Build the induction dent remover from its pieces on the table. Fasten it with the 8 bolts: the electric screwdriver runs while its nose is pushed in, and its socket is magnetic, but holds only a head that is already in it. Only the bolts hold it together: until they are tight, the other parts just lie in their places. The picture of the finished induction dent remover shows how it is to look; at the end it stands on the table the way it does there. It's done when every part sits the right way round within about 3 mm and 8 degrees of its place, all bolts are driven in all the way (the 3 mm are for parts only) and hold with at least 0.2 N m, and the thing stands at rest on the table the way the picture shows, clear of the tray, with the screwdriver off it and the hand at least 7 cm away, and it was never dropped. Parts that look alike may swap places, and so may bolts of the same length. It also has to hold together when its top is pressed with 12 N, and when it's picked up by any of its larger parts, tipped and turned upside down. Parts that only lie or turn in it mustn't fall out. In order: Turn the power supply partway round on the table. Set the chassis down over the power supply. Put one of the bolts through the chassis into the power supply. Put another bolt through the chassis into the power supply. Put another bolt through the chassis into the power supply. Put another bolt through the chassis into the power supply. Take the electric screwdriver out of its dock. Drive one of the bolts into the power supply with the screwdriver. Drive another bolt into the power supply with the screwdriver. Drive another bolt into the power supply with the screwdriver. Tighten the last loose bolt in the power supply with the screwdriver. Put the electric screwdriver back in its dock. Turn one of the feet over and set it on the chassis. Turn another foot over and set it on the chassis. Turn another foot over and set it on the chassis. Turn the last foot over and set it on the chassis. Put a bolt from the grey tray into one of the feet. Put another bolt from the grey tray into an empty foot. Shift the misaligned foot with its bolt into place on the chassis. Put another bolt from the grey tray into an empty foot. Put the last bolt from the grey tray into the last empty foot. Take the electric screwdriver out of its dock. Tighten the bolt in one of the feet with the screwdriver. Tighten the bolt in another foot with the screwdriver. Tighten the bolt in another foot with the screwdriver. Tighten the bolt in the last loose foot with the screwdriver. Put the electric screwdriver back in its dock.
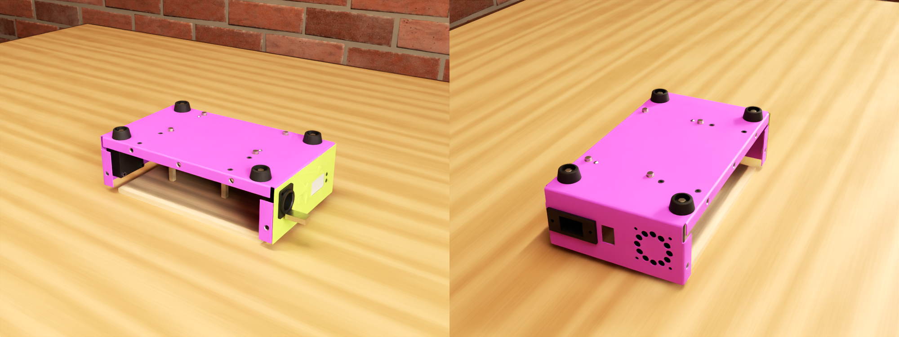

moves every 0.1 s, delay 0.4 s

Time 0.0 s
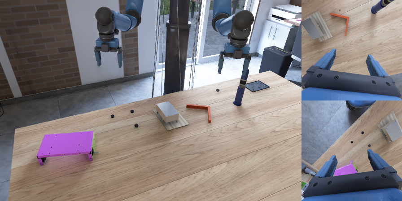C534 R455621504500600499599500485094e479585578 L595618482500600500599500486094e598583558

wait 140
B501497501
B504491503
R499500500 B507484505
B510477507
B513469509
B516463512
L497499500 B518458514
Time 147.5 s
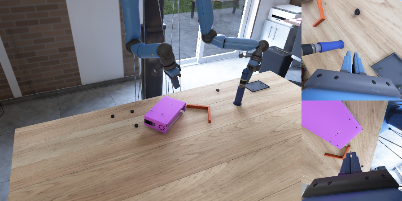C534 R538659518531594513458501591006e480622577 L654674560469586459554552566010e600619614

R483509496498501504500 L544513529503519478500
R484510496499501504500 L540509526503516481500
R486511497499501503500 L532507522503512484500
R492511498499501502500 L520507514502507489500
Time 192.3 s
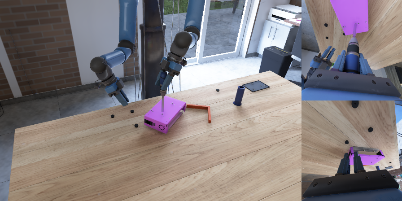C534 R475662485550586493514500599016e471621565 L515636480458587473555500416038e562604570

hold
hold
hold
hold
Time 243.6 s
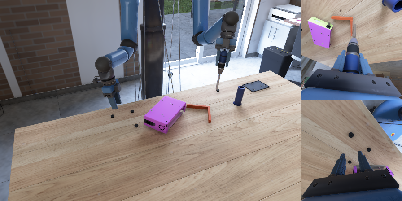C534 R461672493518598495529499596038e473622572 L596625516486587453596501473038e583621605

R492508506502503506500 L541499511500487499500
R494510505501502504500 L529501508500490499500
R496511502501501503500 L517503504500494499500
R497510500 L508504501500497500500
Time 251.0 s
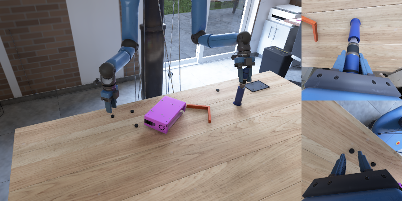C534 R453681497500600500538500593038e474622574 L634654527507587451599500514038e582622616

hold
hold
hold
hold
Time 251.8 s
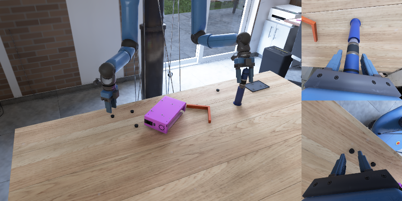C534 R453682497500600500538500593038e474622574 L634655526507587450599500514058e582622616

L499479512
L498472516
L497470518
L497473516501500500500
L498481511
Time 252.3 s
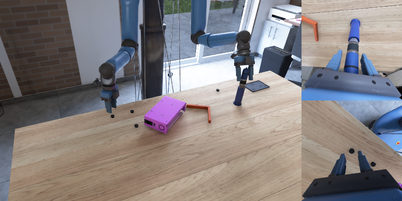C534 R453682497500600500538500593038e474622574 L633651529507587450599500514058e581622617

L500489506
L500495502
hold
L500500500
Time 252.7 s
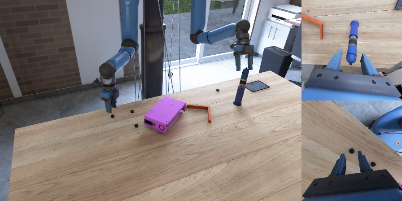C534 R453681497500600500538500593038e474622574 L632638536508587451599500515058e581622618

hold
hold
hold
hold
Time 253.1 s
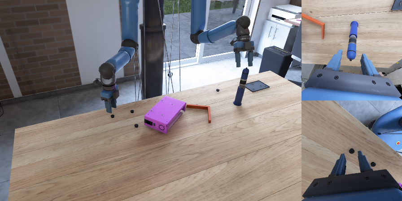C534 R453681497500600500538500593038e474622574 L632636537507587451599500515058e581622618

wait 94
R500501500
R500508499
R500515499
R500520500
R500521500
R500516500
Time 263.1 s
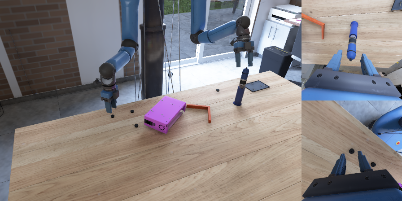C534 R453682497500600500538500593038e474622574 L632636537507587451599500515058e581622618

R500510501
hold
hold
R500500500499500500462
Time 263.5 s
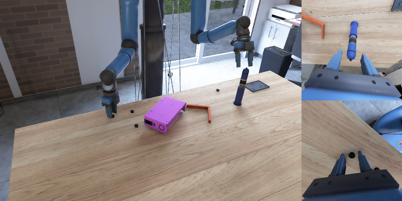C534 R453691497500600500538500593038e474622574 L632636537507587451599500515058e581622618

hold
hold
hold
hold
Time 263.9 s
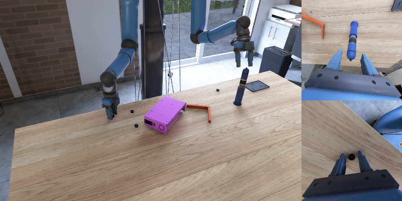C534 R453693497500600499538501593038e474622574 L632636537507587451599500515058e581622618

hold
hold
hold
hold
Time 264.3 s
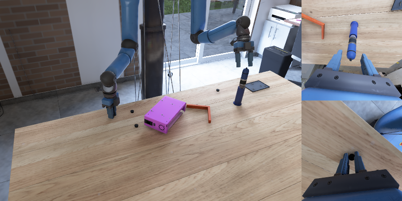C534 R453693497500600499538501593019e474622574 L632636537507587451599500515058e581622618

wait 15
R500499500 L500499500
R500497500 L499497500
R500495500 L499494499
R501492500 L499491498499501499500
R504489501501502499500 L497487494498503496500
R509489501501506497500 L492483486496507492500
R514492500501509495500 L486484478495512490489
R518494500502511494500 L478490471496518490500
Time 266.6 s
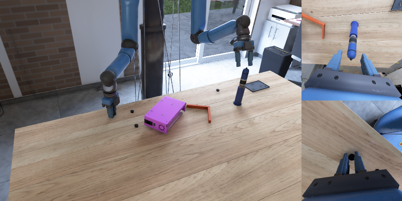C534 R453692497500600499538501593019e474622574 L632635537507587451599500514058e581622617

R520495500502512493500 L471500469498522494476
R521495501502512493500 L464512471502525500500
R521494502503512493500 L459520475505526505500
R521493500504512492500 L456524481506527508500
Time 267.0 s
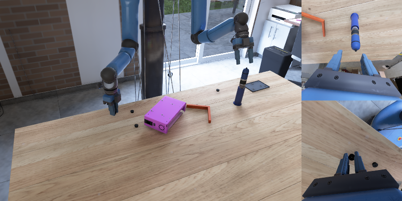C534 R457687497504600500545498589019e474622575 L628629531511583446599490504058e582622616

R521492500504513489500 L453524485506528509500
R521491501505513486500 L451521486504528508500
R522491502506514483500 L450519486501527507500
R523491501506514480500 L450517486499525507500
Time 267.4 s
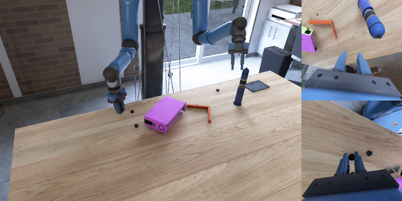C534 R466685498514599502561489579019e475622575 L613633518492584447594488467034e584621610

R522490500506513478500 L450516486498524506500
R521488500506513477500 L450515486498522506500
R520487500506512478500 L450513487499520507500
R520487500506512478500 L449511491501519507500
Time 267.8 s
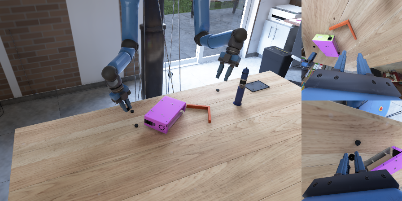C534 R476681498535594505571470563019e474622573 L592643510463584462572501431034e585620602

R519486500506512478500 L449511494501519507500
R517485501507511478500 L450511495501518507500
R517484502507511478500 L451510495500518506500
R517483501507511477500 L451509494498518505500
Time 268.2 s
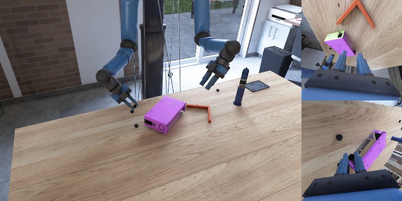C534 R487675498568573503565437542019e473622572 L567650503442579478541505409034e583617591

R517482500508511476500 L451508495496517504500
R516481499509511476500 L450508496496516504500
R514481500508510477500 L451507498496514504500
R512483501507509479500 L455505501497512504500
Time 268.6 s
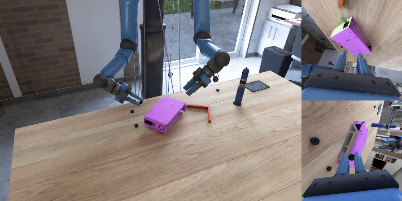C534 R494669499587550497549417526019e472622573 L548655500432574495516508402034e580613582

R509487501506508483500 L462504503498510503500
R505492501504505489500 L470502503499506502500
R503497501502502494500 L479501503500503501500
L488501503
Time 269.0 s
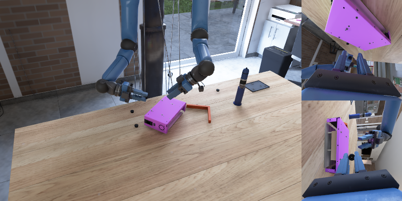C534 R501661499598514485515401506019e474622576 L523659498428569510488502401034e571605569

R500499500 L494500502
hold
hold
hold
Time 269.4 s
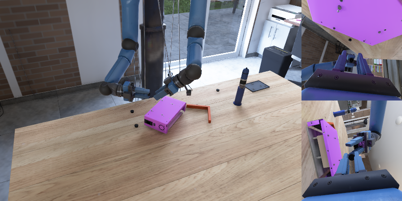C534 R503658499598500479500400500019e474623578 L511660499428567515480501402034e567602566

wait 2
L498500500
L496500500
L493499500
L491499500
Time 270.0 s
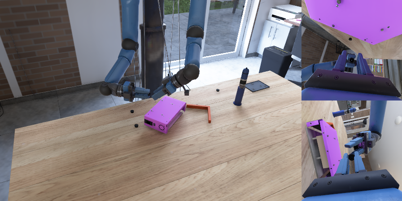C534 R503658499598500479500400500019e474623578 L510660499428567515480501402034e566602566

L492500500
L494500500
hold
L499500500
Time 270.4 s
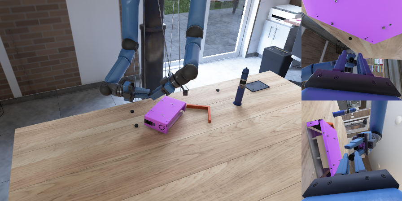C534 R503658499598500479500400500019e474623578 L507660499428567515480501402034e565602566

L500500500500500500466
hold
hold
hold
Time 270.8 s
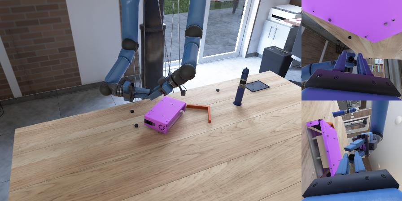C534 R503658499598500479500400500019e474623578 L505660499428567515480501402034e564601565

hold
hold
hold
hold
hold
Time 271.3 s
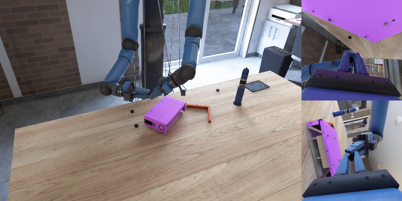C534 R503658499598500479500400500019e474623578 L505660499428567516480501402018e564601565

hold
hold
hold
R500500500500500500515
R500500500500500500512
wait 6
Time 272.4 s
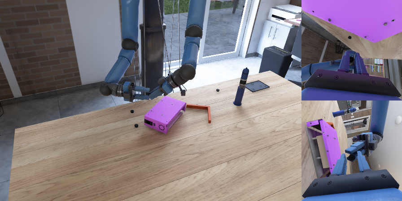C534 R503658499598500479500400500034e474623578 L505660499428567515480501402018e564601565

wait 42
R499500501 L501500500
R497500502 L502500499
R492500502500500501500 L504500499499500500500
R488500501501500502504 L507501499498501500500
R487502498505501506500 L510503501493503497500
R489506495508502512500 L513505502486505494500
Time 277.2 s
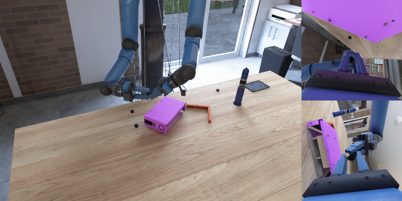C534 R502658499598500479500400500031e474623578 L506660499428567516480501402018e564601565

R490509491512503518500 L517507503479508491500
R490511488515504522500 L521507504474510488500
R490512487516505525500 L523506505472511486500
R490512487516506526500 L524505506471511485500
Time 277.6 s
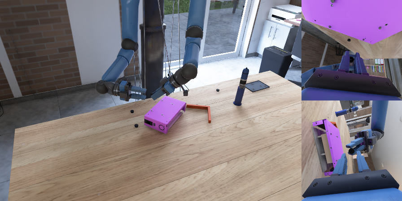C534 R497659498597512478510401493035e474623578 L510662499431572510475490404018e566605570

R490511487515506526500 L524504509472511484500
R490510487515506526505 L524503511473510482500
R489509487515508526500 L524501511475511480500
R489509489514508525500 L524499510477512479500
